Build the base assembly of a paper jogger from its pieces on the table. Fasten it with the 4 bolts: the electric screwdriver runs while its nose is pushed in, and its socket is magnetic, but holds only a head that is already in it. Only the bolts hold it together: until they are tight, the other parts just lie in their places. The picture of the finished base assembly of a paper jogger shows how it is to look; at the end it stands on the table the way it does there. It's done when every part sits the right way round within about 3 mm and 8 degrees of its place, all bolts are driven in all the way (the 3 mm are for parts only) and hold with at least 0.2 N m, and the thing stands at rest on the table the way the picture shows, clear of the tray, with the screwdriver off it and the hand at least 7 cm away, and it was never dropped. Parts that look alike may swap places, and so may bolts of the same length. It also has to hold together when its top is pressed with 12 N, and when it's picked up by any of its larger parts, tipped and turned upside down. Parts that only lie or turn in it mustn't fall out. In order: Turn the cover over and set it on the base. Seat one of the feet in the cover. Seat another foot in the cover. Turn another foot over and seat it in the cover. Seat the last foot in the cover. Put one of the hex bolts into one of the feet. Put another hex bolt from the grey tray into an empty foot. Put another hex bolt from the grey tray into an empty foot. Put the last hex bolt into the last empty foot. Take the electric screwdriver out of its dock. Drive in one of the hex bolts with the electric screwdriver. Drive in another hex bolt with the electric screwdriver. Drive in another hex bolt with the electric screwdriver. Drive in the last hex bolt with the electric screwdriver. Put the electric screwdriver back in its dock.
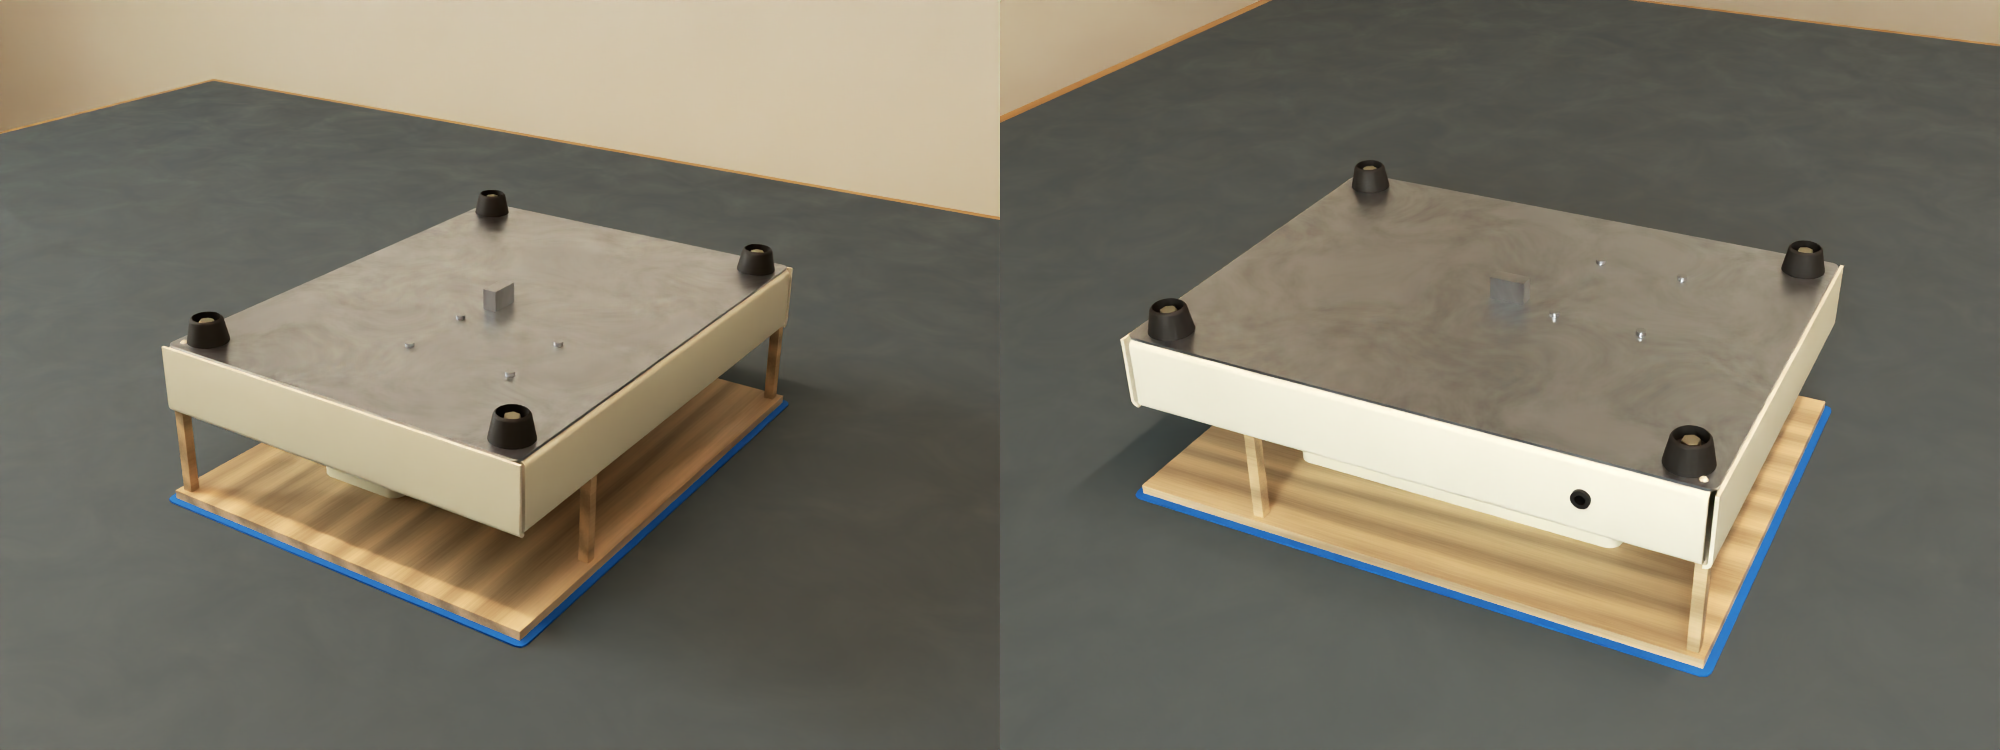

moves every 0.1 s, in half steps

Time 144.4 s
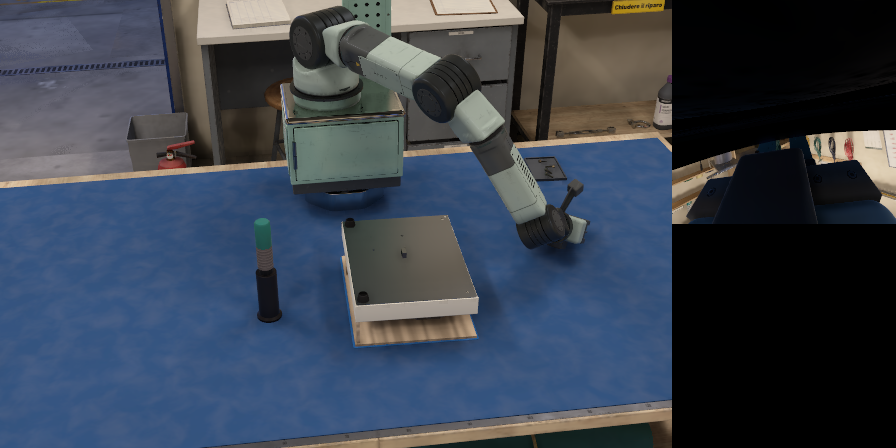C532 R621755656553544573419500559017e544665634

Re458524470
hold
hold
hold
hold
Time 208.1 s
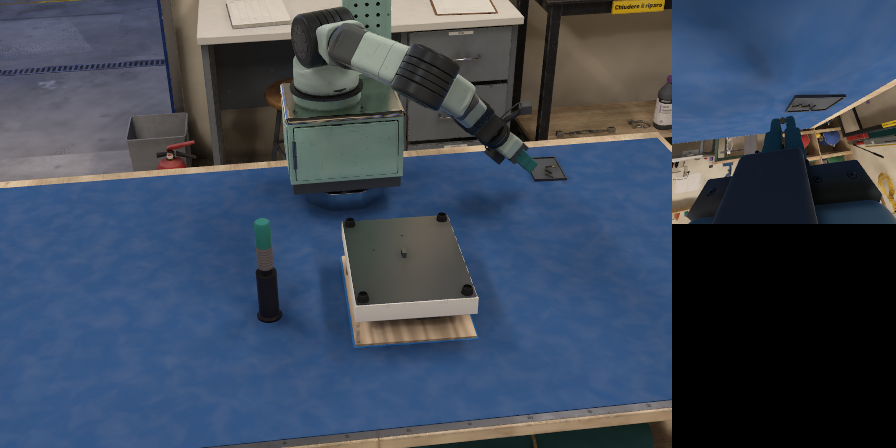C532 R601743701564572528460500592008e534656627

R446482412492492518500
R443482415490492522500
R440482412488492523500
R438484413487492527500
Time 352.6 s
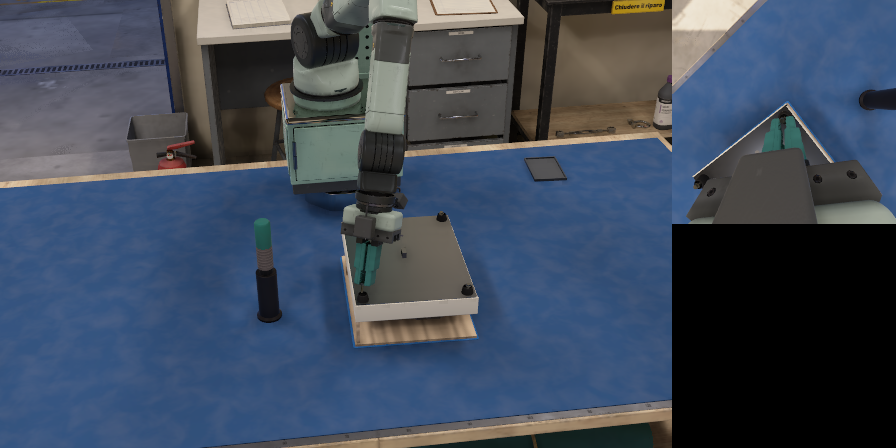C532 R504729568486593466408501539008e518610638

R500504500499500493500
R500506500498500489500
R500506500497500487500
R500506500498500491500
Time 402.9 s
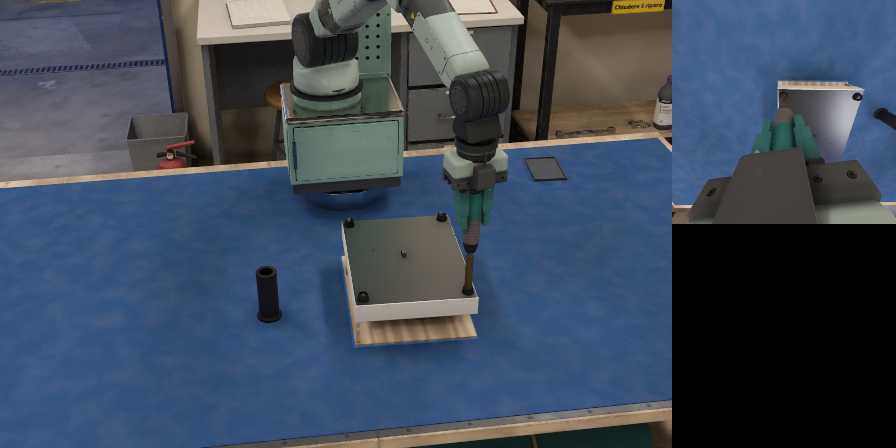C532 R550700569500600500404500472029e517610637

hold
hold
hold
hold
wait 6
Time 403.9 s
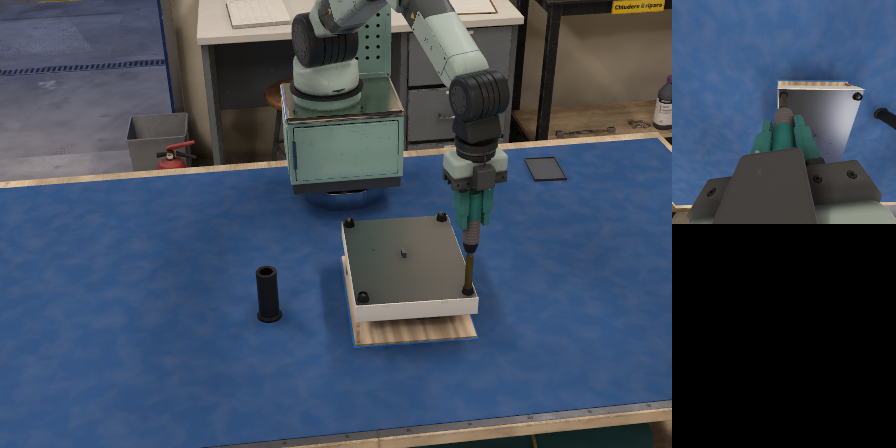C532 R550700569501600500404501472029e517610637

hold
hold
hold
hold
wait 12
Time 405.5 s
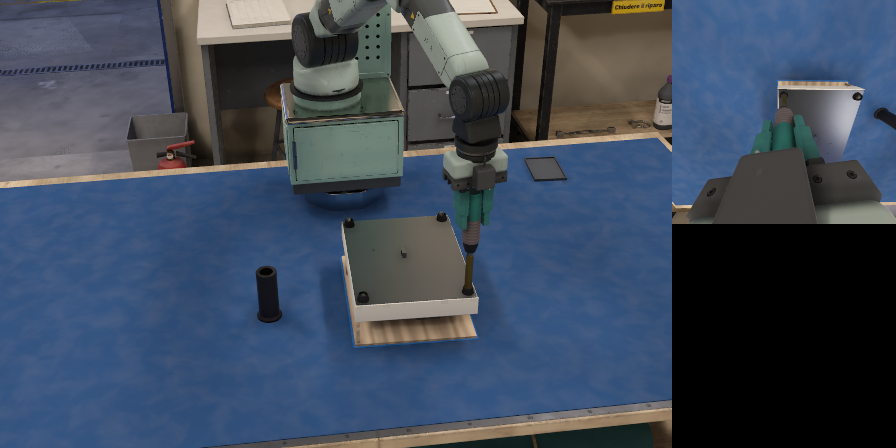C532 R550700569501600500404501472029e517610637

hold
hold
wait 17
R500512500
R498502501
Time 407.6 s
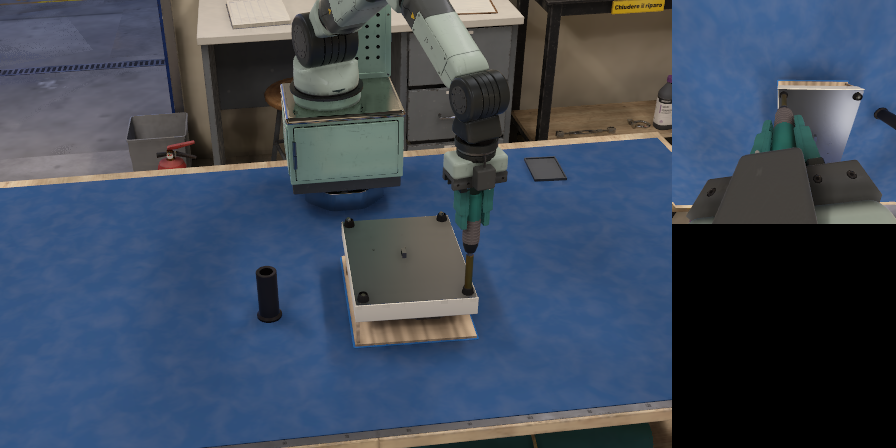C532 R550700569500600500404501472029e517610637

R500488503
R498466510
R498444523500498500500
R498452552502496499500
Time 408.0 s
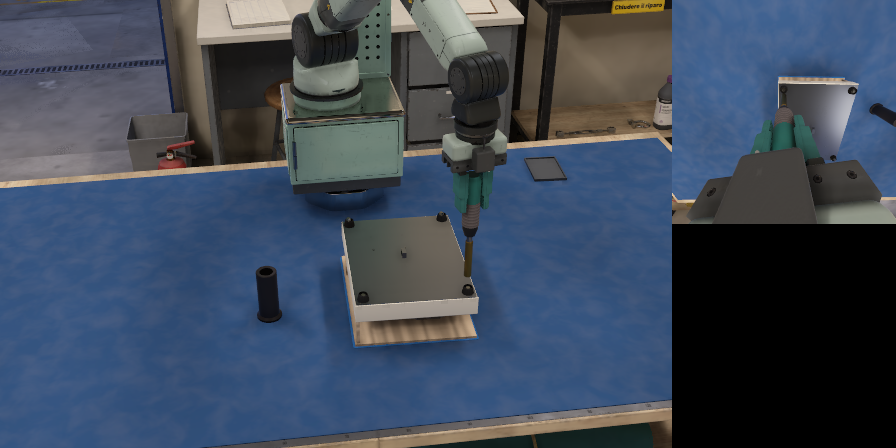C532 R549692573501600500404501471029e516606640

R495476583500496500500
R493492599500496500500
R493498599503494500500
R492498602503494500500
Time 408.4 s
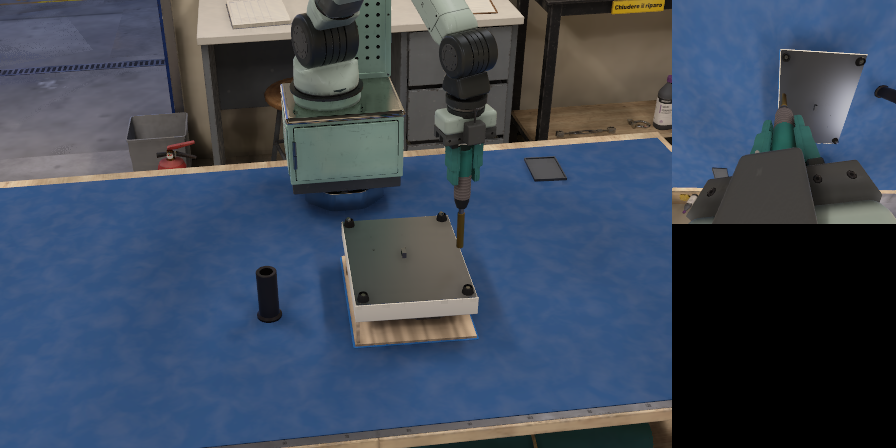C532 R548691594501600500405501468029e513593654

R494496603500494500500
R493498596500494500500
R494500597500494500500
R492500592501496502500
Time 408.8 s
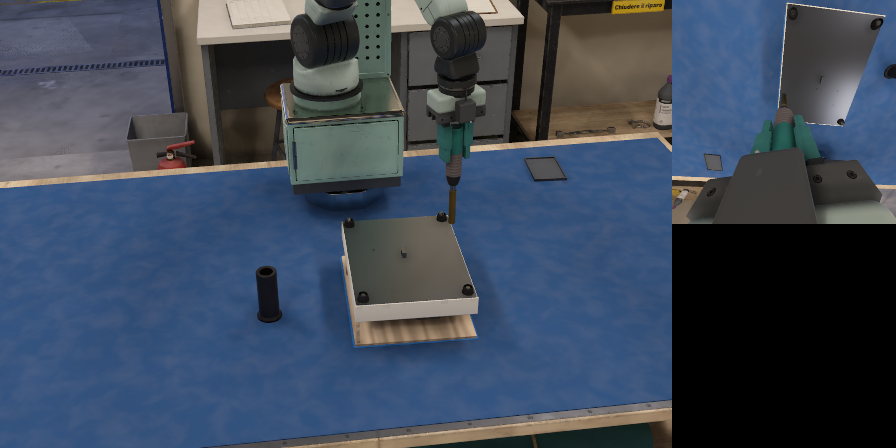C532 R546691616501600500407501464029e509583667

R493498590501496502500
R495498573500496500500
R497500555500496500500
R498506531
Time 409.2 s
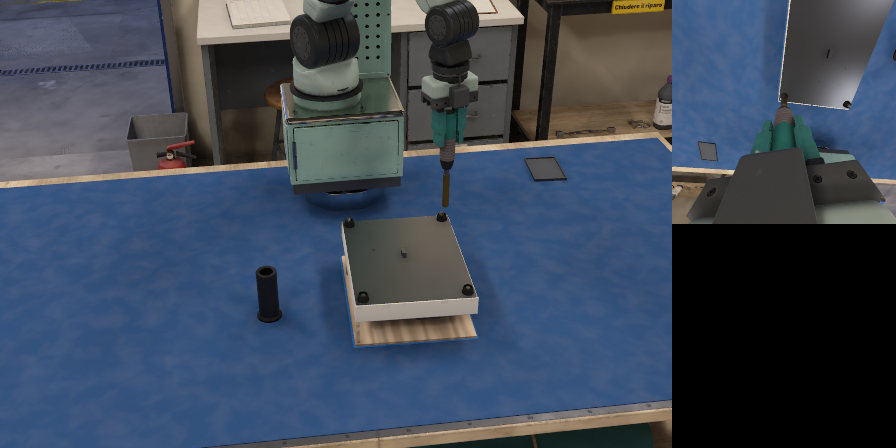C532 R545691631501600500408500461029e506579677

R498512513
R498508504
hold
hold
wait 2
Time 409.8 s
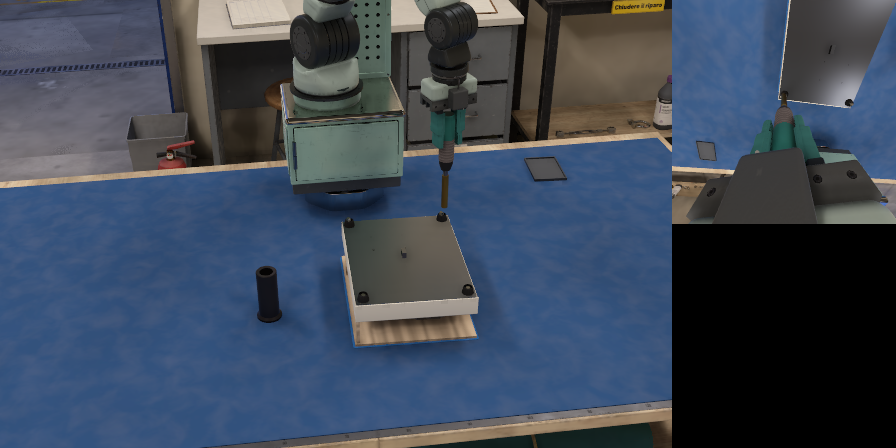C532 R545693631501600500408500461029e506579677

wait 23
R500500500
R497504503
R495508504
R495512507
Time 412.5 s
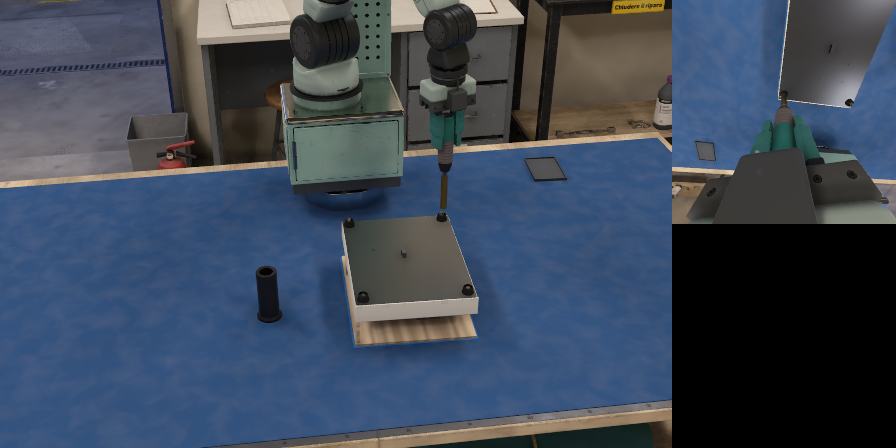C532 R545694632501600500408500461029e506579677

R495514507
R497510503
R500506500
R500506500
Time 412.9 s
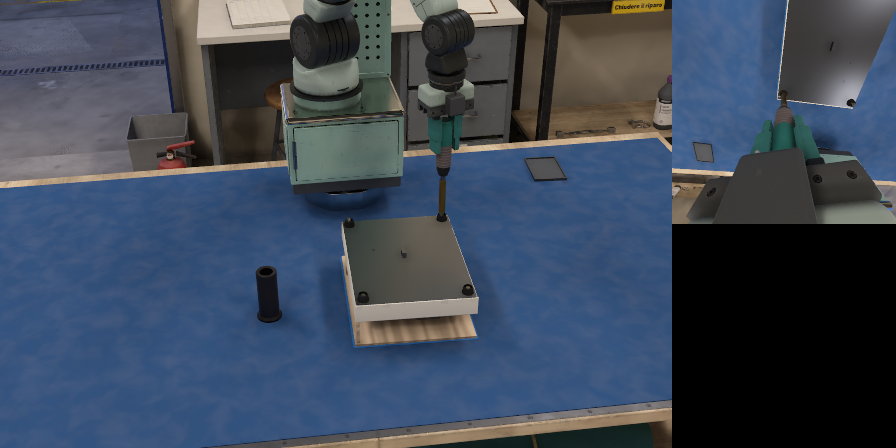C532 R544696633501600500408500461029e507579676

R500506500
R500508500
R500508500
R498508501
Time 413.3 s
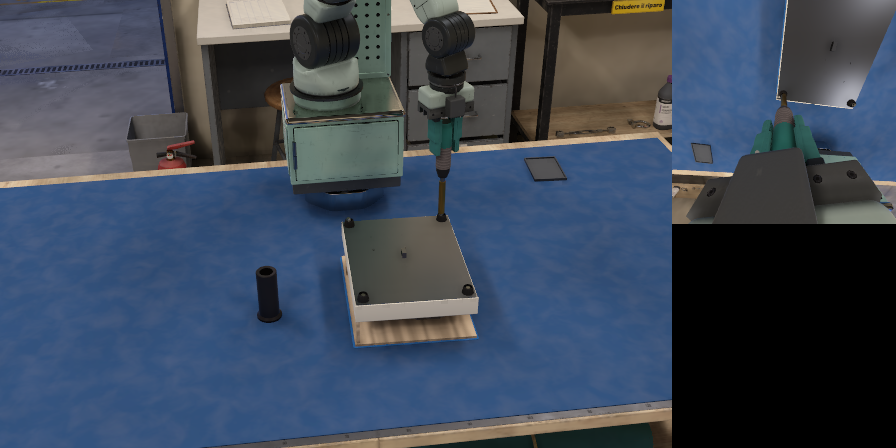C532 R544697633500600500408500461029e507580676

R498506501
R496504498
R496504498500500500500
R496504498
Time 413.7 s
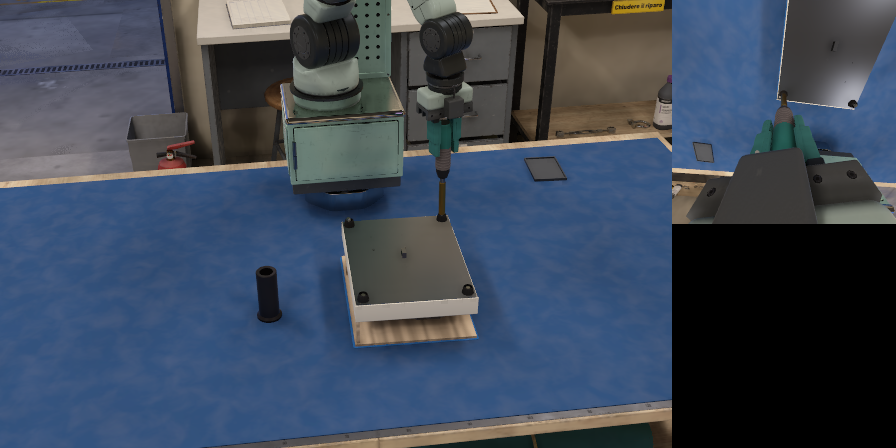C532 R544698633502600500408502461029e507580675

hold
hold
hold
R500502500
R501500502
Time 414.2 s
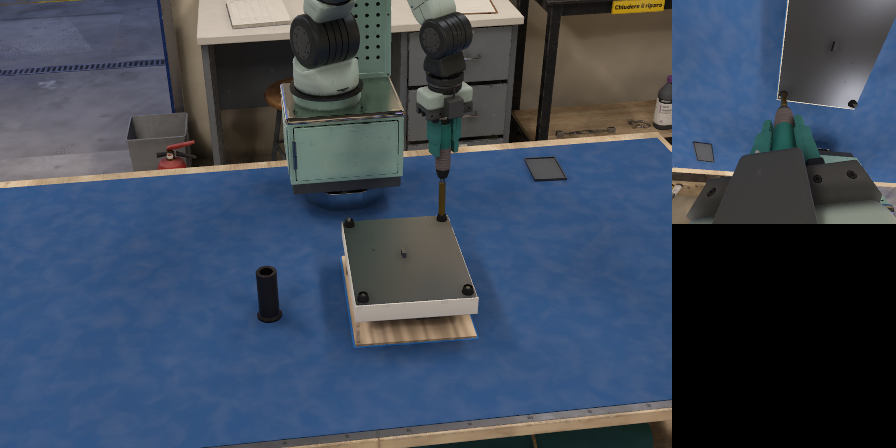C532 R544697632502600500408502461029e507580675

R503500503
R504500502
hold
hold
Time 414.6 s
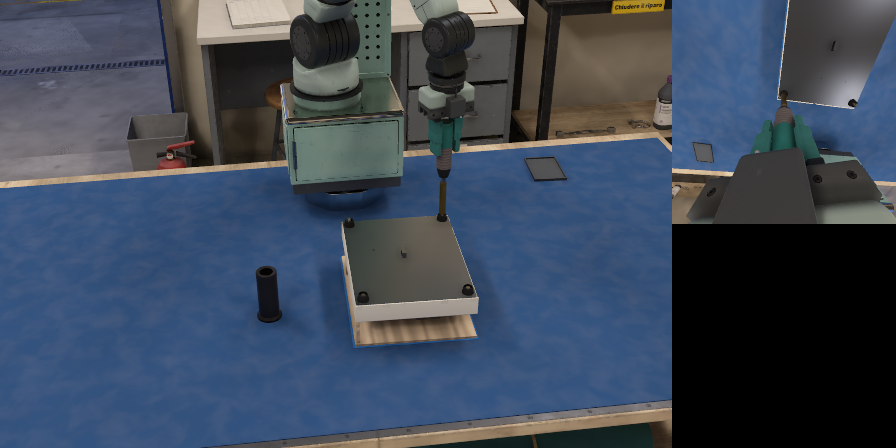C532 R544697633501600500408501461029e507580675

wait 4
R500500500
R500504500
R500506500
R500508500
R500508500
R500508500
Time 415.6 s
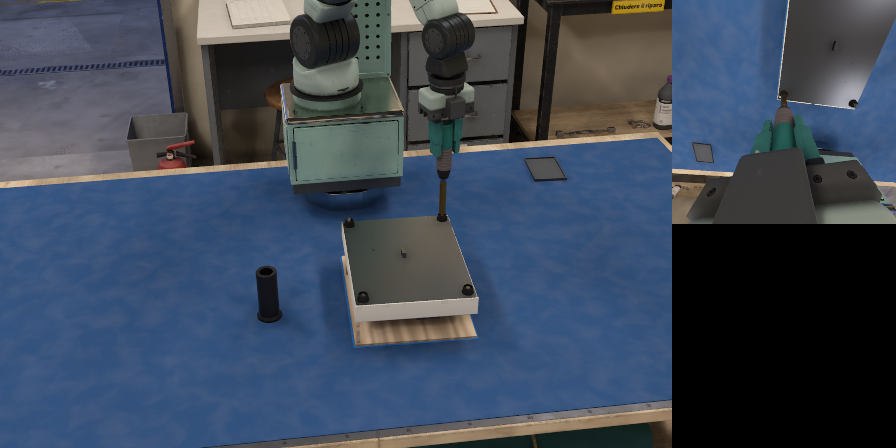C532 R544698633501600500408501461029e508580675

R500508500
hold
R500508500
R500510500
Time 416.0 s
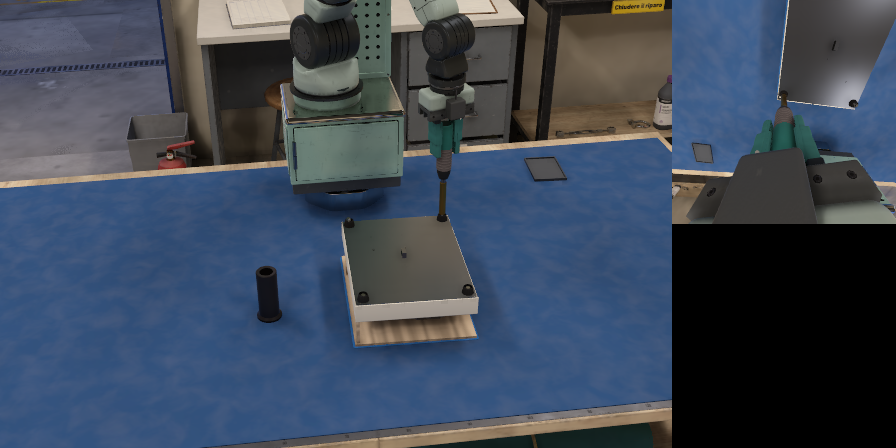C532 R544698633501600500408501461029e508580675

hold
hold
hold
R500510500
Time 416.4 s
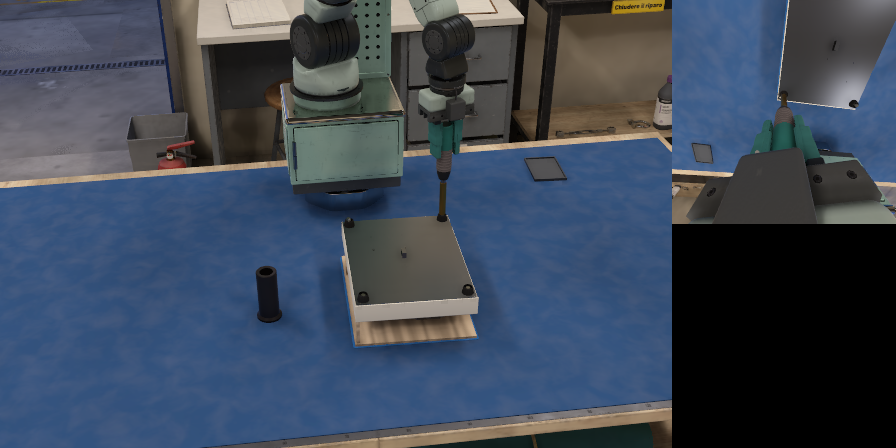C532 R544699633501600500408501461029e508580675

hold
hold
hold
hold
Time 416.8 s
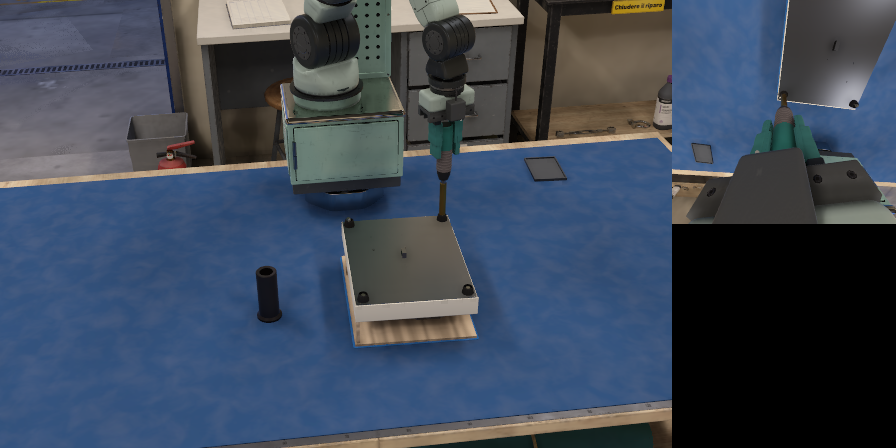C532 R544699633501600500408501461029e508580674

R498510501
hold
hold
R500510500
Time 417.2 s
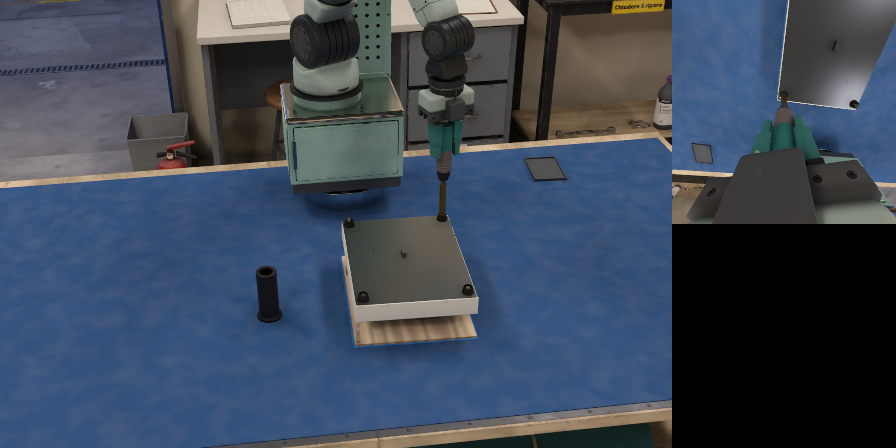C532 R544699633501600500408501461029e508580674

hold
hold
hold
R500510500
